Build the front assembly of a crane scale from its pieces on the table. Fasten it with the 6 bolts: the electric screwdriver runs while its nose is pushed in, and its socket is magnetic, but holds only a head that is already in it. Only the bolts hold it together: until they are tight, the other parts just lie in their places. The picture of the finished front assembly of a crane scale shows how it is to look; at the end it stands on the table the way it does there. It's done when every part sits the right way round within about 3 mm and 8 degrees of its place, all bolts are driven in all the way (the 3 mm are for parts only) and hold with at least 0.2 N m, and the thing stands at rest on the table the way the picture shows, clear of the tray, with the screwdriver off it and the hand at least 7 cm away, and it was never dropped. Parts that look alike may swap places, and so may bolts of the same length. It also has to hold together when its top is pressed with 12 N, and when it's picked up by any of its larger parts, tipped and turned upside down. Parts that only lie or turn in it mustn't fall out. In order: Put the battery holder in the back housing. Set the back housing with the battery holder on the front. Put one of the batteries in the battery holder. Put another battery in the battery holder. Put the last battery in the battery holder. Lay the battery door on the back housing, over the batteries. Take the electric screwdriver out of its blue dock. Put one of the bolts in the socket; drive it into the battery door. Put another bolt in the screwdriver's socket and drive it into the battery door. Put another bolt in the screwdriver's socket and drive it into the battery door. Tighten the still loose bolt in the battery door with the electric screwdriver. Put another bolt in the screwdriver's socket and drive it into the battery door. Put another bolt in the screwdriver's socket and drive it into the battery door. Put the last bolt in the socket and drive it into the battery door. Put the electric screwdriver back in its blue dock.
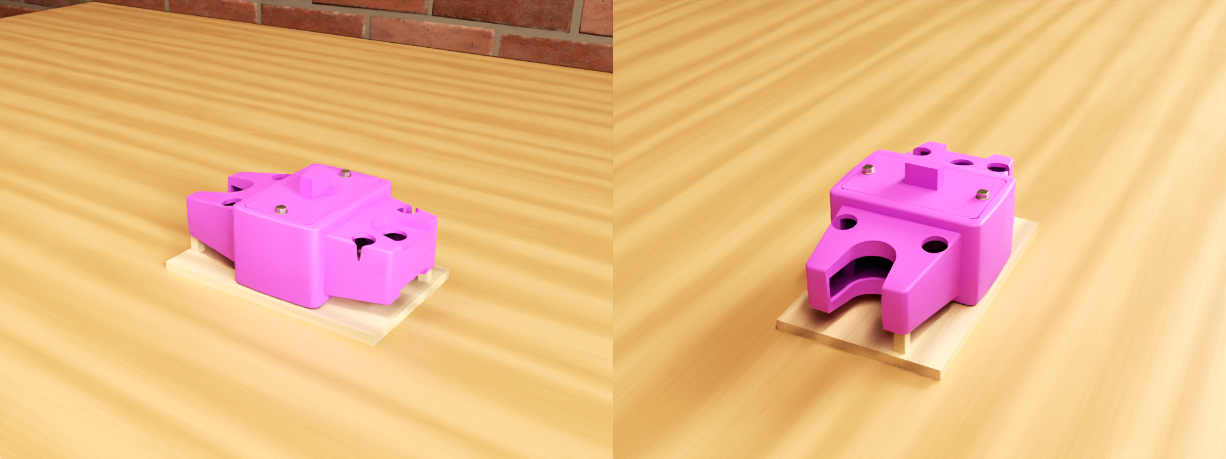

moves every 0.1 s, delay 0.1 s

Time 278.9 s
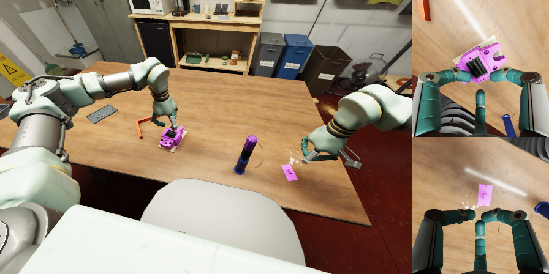C551 R592612315500600499407500536012t500481635i510506633m490506633e637549262 L458614358500600500536500593036t500526633i522487633m477487633e397556322

R493524500500504500500t500492498
R495523499501503500500t500500498
R497519499t500504498
R499514499t500505499
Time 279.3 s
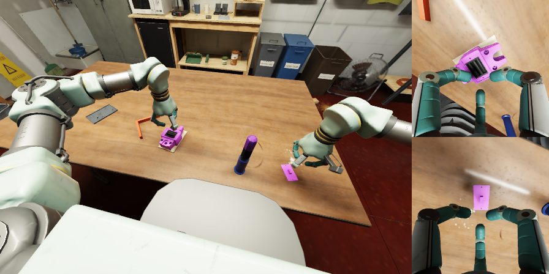C551 R589621316500600499409500541028t500473633i517510633m483510633e636554264 L458614358500600500536500593036t500526633i522487633m477487633e397556322

R500508499t500503499i498499499m502499499
Rt500504498i496497497m504498497
Rt500502500i501500500m500501500
Rt500501501i501501501m499501501
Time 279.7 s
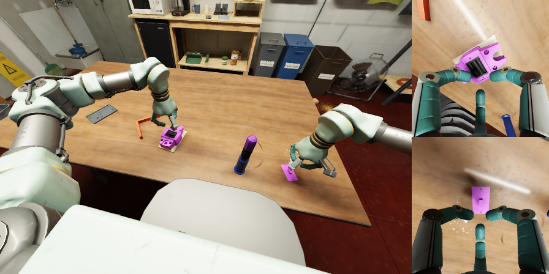C551 R589626316500600500409500541022t500479632i516509632m484509632e636556264 L458614358500600500536500593036t500526633i522487633m477487633e397556322

hold
Ri501501501
Rm499500500
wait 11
R499502499
R499509498
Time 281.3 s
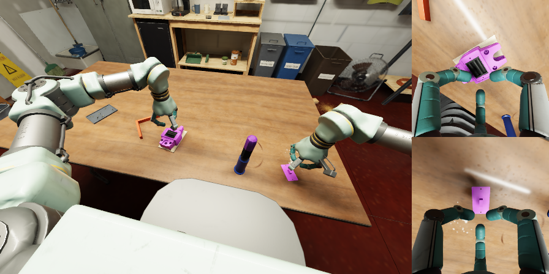C551 R589626316500600500409500541024t500480633i517510633m483510632e636556264 L458614358500600500536500593036t500526633i522487633m477487633e397556322

R499517498
R500524497
R500525498e497511504
R500521498
